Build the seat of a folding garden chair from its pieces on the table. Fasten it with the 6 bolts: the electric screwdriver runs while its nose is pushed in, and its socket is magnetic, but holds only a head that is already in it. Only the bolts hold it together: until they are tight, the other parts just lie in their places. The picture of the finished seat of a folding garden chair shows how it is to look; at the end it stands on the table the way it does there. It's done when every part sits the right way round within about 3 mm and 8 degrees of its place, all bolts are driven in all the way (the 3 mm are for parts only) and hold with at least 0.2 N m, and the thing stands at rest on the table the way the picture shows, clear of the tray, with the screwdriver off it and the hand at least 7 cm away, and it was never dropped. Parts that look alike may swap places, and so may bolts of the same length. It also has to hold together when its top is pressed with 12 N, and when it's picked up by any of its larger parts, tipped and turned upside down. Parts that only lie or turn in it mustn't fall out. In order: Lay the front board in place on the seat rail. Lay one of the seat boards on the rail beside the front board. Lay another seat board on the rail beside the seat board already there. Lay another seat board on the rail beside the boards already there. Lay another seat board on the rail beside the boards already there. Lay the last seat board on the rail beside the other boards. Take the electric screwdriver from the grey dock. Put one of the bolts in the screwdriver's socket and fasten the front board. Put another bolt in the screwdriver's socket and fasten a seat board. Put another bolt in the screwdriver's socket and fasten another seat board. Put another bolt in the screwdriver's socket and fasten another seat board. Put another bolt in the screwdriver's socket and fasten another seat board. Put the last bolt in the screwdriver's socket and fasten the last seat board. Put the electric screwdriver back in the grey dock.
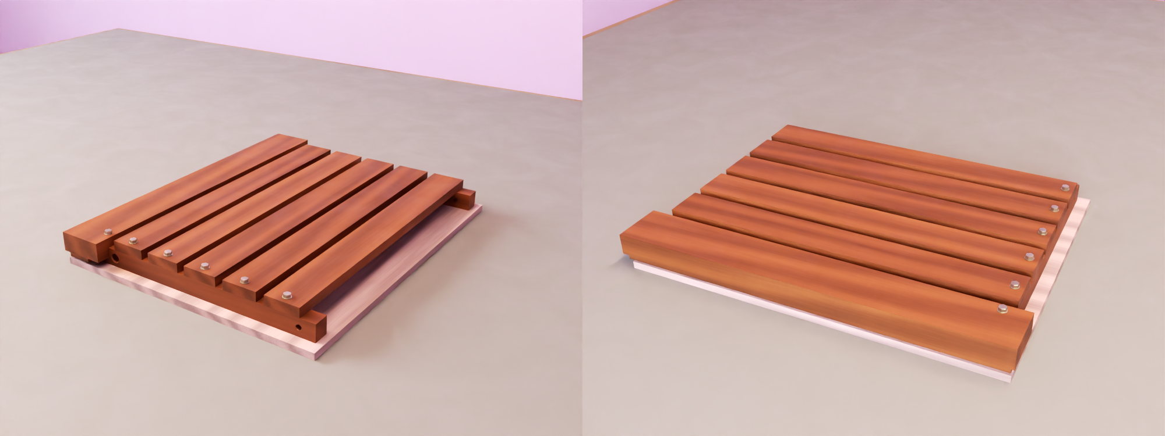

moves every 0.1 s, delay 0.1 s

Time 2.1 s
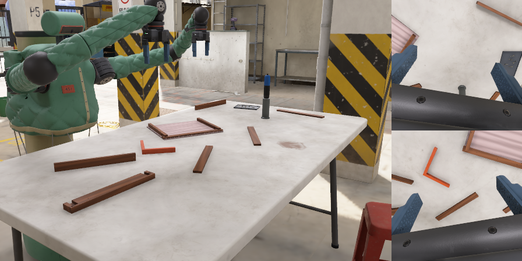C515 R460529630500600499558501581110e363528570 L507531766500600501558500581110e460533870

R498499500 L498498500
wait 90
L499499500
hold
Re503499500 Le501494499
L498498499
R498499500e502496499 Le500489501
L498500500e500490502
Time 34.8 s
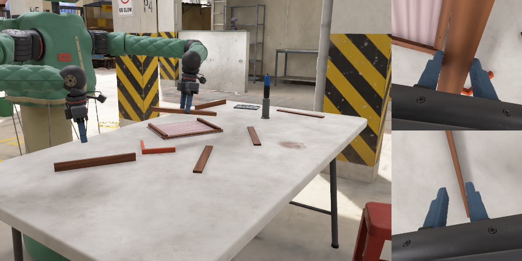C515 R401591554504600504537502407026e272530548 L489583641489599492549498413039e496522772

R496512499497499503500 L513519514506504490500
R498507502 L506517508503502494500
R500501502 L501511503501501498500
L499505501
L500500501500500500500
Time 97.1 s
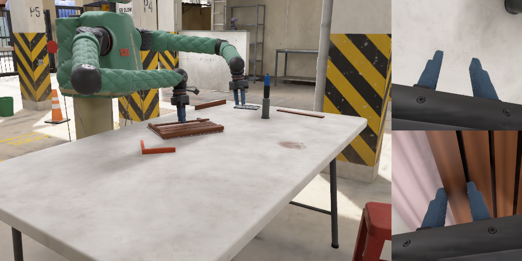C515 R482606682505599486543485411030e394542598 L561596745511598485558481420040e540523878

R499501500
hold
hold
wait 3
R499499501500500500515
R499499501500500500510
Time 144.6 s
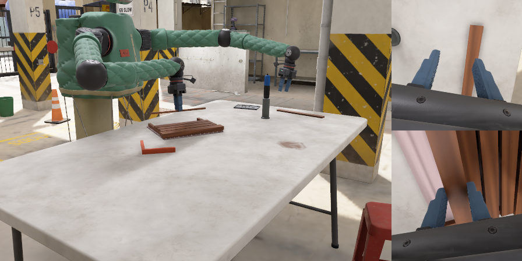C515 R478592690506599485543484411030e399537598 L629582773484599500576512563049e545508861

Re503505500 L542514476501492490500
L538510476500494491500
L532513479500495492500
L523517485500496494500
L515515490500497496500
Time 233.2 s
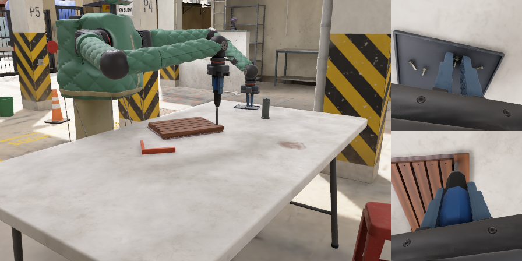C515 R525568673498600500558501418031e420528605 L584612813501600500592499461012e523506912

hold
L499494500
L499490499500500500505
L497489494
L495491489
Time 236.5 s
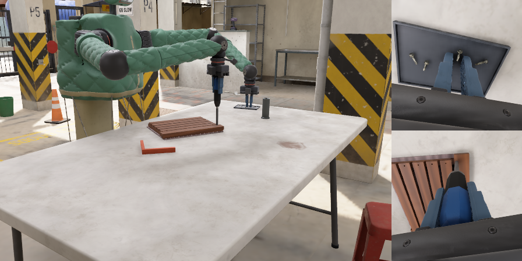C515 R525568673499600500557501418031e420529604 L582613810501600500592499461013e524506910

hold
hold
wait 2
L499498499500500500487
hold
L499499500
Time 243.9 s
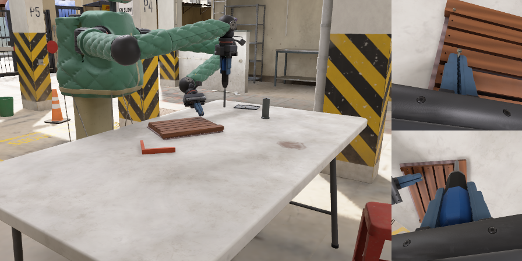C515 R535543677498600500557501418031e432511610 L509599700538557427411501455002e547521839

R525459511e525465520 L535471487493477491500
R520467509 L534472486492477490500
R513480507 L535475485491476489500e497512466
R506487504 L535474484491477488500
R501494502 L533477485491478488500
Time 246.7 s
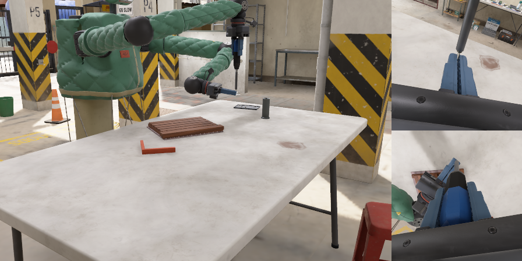C515 R548525683499600500557500418031e442496619 L547570682595514472472500404002e544527808

L499498503
L498497502
L498497501
hold
R499499501500498499500 L500498501
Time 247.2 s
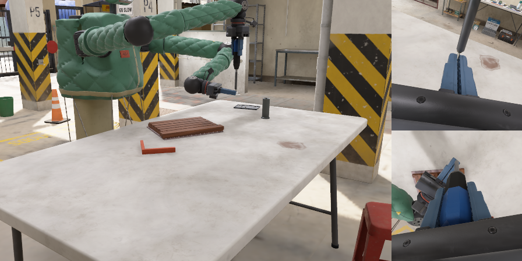C515 R547525682498600500557501418031e442496619 L547570683595514472472500404002e544527808

R500499502500484499500 L500498501
R499499502500468500500
R499499502499459500500
R499498502500457500500e505504503
R499498502500457500500
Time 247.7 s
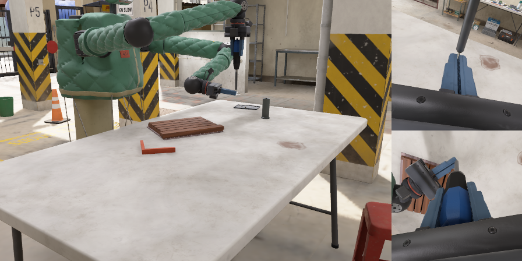C515 R547525682499600499588500452031e442497618 L547570683595514472472500404001e544527808

R499497502500458500500 L499498501
R499498502500458500500e503495503
R500497502500457500500e501488503
R499497502500457500500
R499497502500459500500 L499497502
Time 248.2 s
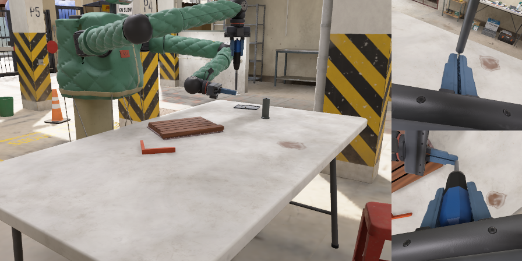C515 R547526682500600498596501528031e441494618 L547570683595513472472500404002e544526808

R500497501501473500500
R500498501 L500498501
R499499502500498500500
R499498502
hold
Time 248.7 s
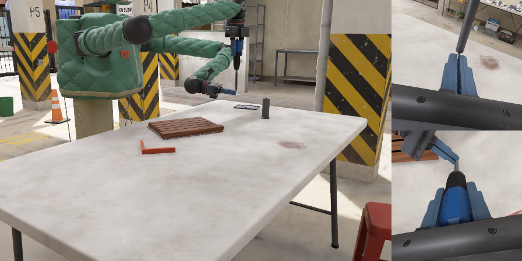C515 R548526682501600498582501557031e441495618 L547570683595514472472500404002e544527808

hold
hold
hold
hold
R499498502
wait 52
L499498501500500500514
L499498501500500500510
hold
hold
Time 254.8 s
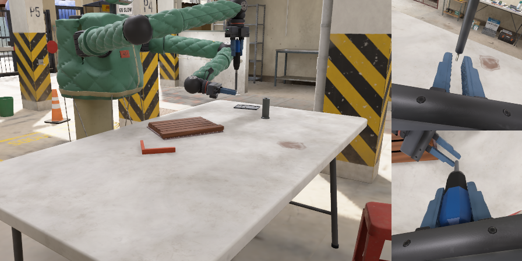C515 R548526682500600498582501557031e441495618 L547570683595514472472500404012e544527808

L499500502
L497501502
L494503504
L492505506500500501500
L494506512500500503506
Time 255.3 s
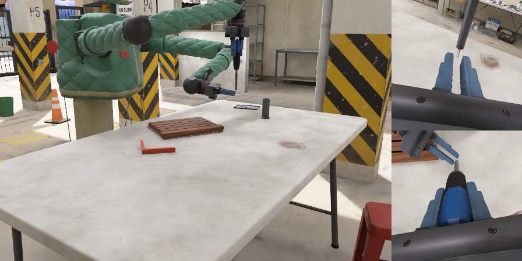C515 R548526682500600498582501557031e441495618 L546571683595514472472500404012e544527808

L497506521499499506500
L503505531499499509500
L511503539499499513500e505503545
L517502546499498516500
L519502548499498517500
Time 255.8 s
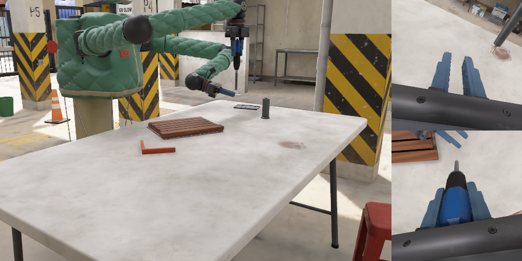C515 R548525682500600498582501557031e442495618 L548574698592529473474494404018e545530822

L518504549499498517500
L519503548499497517500e498498557
L519505548499497517500
R498499501 L518505549500497517500
R495501501 L517506550500496517500
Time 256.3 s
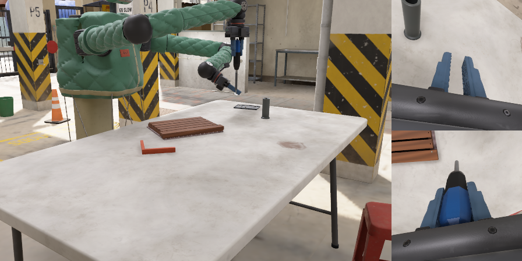C515 R548526682500600498582501557031e441494618 L558577723580556476481485403018e545528853

R490505500 L517506548500496517500
R484511498 L518508548500496517500
R479518497 L518508549501495517500e487495545
R475523497 L517509549501495517500
R472526496 L518509549501495517500
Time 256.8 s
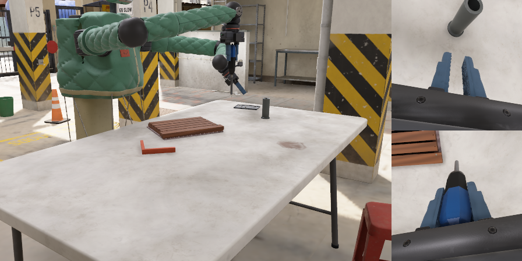C515 R541533682501600498582501557031e437498614 L568581749561577482494482402018e538526881

R472527496 L518510549501495516500
R472529496 L518511549502495516500e486496529
R473531496 L518511549502494516500
R475530497 L517512548503494516500
R479528498 L516514548503494517500
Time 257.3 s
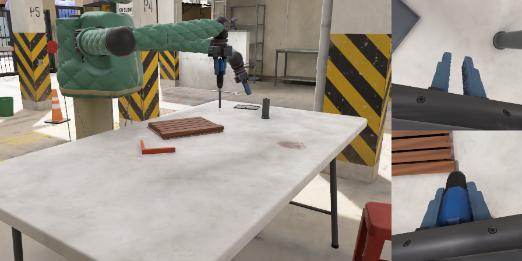C515 R527549680501600498582501557031e426506607 L578587775537592489509484402018e529523901

R485524499 L518514549503494517500
R491519499 L518514549503494515500
R495513499 L516515546504495514500e496501507
R497508499e502505501 L513518542504495513500
R499503499 L509520531503496510500
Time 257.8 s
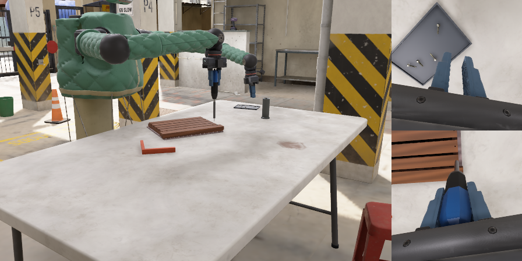C515 R522561679500600498582501557031e421513604 L587597800510599496522494403018e523523912

R499499499 L506521522502497507500
L502523512502498504500
L500518504
L499512501
L498507500500500500500
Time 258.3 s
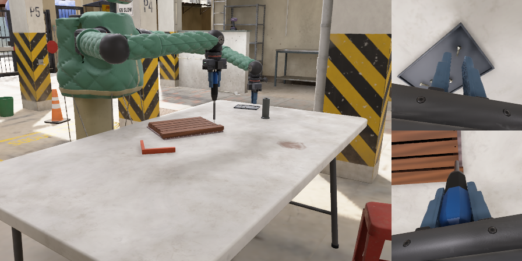C515 R522562679500600498582501557031e421513604 L590608809500600499527499404018e522525912

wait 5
L499498500
hold
R499499499
R499502498501500500500
R498504498
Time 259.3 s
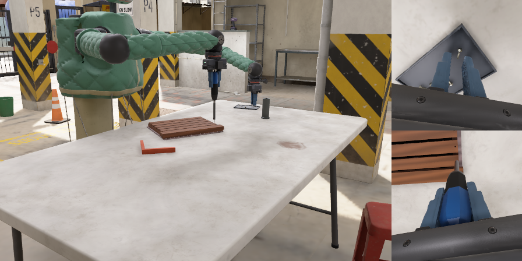C515 R522562679500600498582501557031e421513604 L590609809500600499527499404018e522526912

R498504499
R499504500
R499504500
R499503499
hold
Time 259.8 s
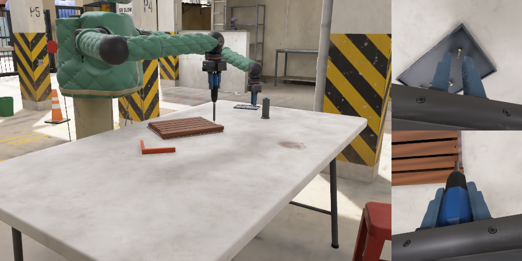C515 R522564679500600499582501557031e420514604 L589609809500600499527499404018e522526912

R499503499
R500503499
R500503500
hold
R498503500
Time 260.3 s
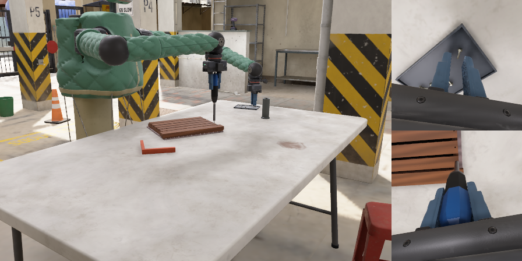C515 R522564679500600500582500557031e420514604 L589609809500600499527499404018e522526912

hold
R497503500
R497503500
hold
R499498500
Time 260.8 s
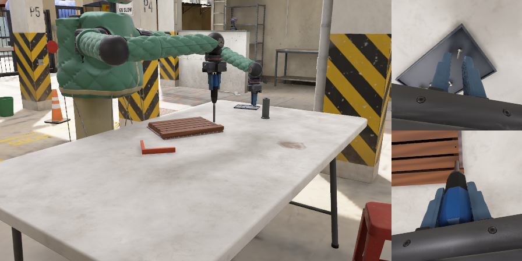C515 R522565679500600498582501557031e420515604 L590609809500600499527499404018e522526912

R499499500
hold
hold
hold
hold
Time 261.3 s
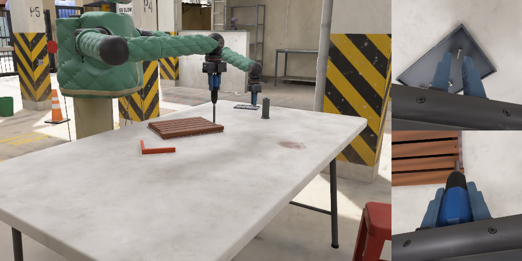C515 R522565679500600499582501557031e420515604 L590609809500600499527499404018e522526912

R499501500e505538505
R499502500
hold
R499500500
R498503501
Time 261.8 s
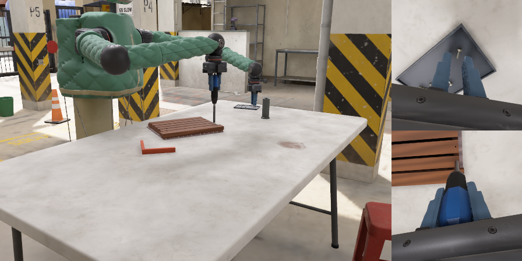C515 R522566679500600499582501557031e421523605 L590609809500600499527499404018e522526912

L499499500500500500495
R499503500 L498500499500499500500
L497501497
R499503500 L497502497500499500500
L498502499
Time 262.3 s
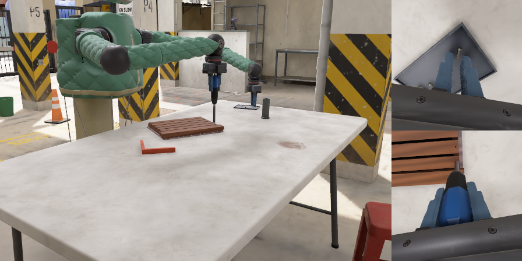C515 R522566679500600498582501557031e421524605 L589610808500600499527499404013e522527912

R499503500 L499502500
L499503500
L499503499
R498503500 L499503499
L499502499
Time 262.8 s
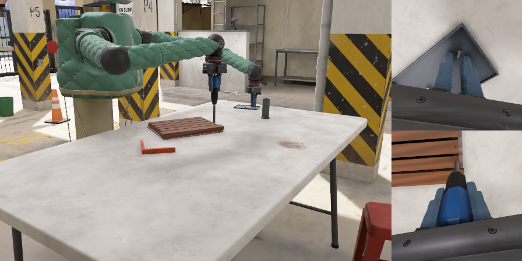C515 R522567679500600498582501557031e421524605 L589612808500600499528499404013e522528911

L499502500
R499503500 L499498500
hold
hold
hold
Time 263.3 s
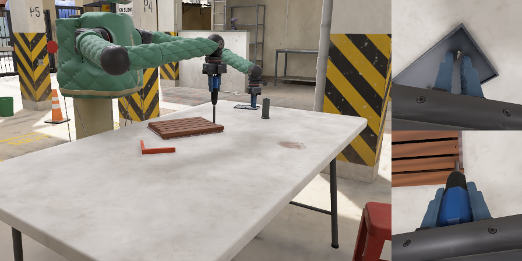C515 R522567679500600498582501557031e421524605 L589613808500600499528499404013e523528911

hold
hold
L499498500500500499487
hold
R499503500
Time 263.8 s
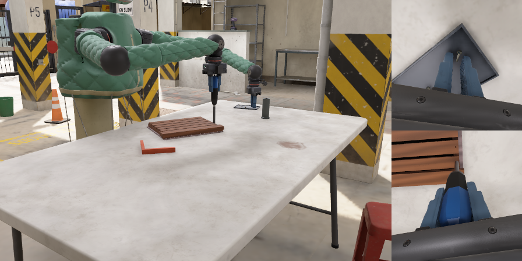C515 R522567679500600498582501557031e421524605 L589613808501600499528499404013e522528911

hold
L499499499
hold
R499503500
hold
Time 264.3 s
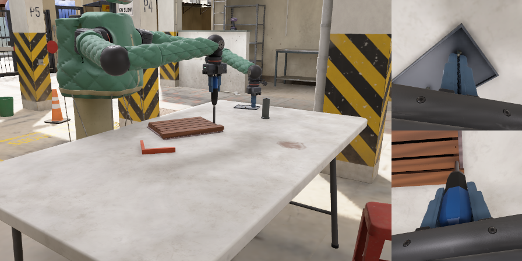C515 R522567679500600498582501557031e421524605 L589613808501600499528499404002e522528911

hold
hold
R499503500
L499498500
L499494499
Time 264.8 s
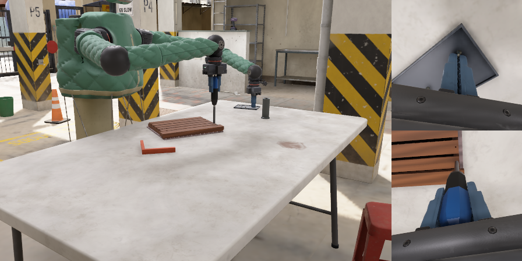C515 R522567679500600498582501557031e421524605 L589613808501600499528499404002e522528911

L498488499
L496480496500501500500
R498503500 L492475493499502499500
L486473485497505497500
L479474477496507496500
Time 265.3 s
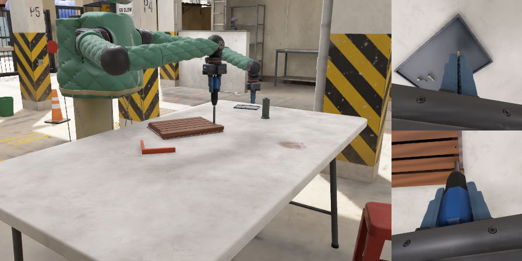C515 R522568679500600498582501557031e421524605 L587605806502600498526498403002e522526912

L471480469495510494500
L465485463494512493500e503499495
R499503500 L464490462493513492500
L464491460493513492500
L463492459494513491500
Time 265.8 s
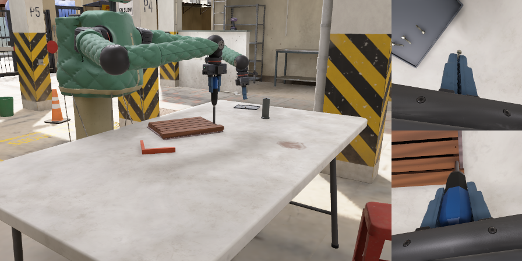C515 R522568679500600499582501557031e420523605 L571597788513598487505486401002e522524913

R499503500 L463490458494513491500e510505485
L462491459494513490500
L462492460495513490500
L462493461495512490500
L462494462495512490500e513508476
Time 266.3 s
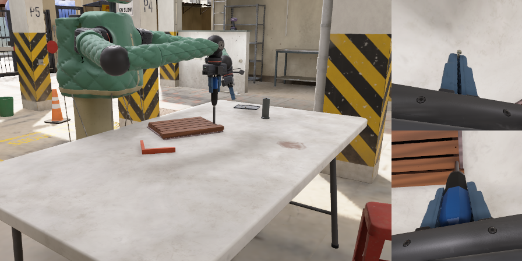C515 R522568679500600499582501557031e421524605 L552593767525593473478478405002e526527907

L462495461496512489500
L462496459496512488500
L463497458496511488500
L464498459496511488500
L463499460497511488500
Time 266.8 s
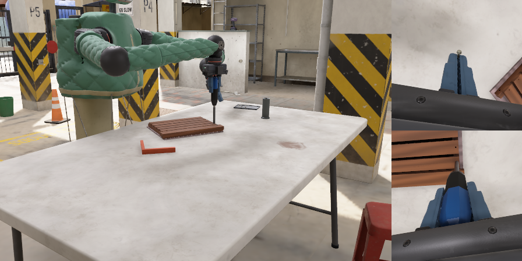C515 R522568679500600499582501557031e421525605 L533592746536584460454478414002e533533892

L461499460497511487500e515514453
L462499461498510487500
L462500461498510487500
L463502462498510486500
R499503501 L463504462498509486500
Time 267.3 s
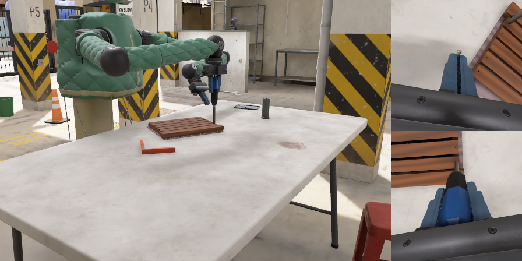C515 R522568679500600499582501557031e421525605 L513592725546572449434488425002e540540868

L469508467498507488500
L475513473499506491500
L485516483499504494500
L491518492499502496500
L495516497
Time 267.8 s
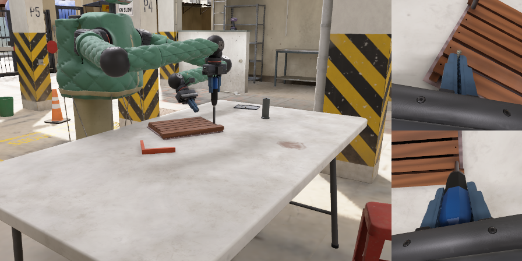C515 R522568678500600499582500557031e421525605 L501599710552563442426499433002e541550845

L499510500500501500500
L500504501
hold
hold
hold
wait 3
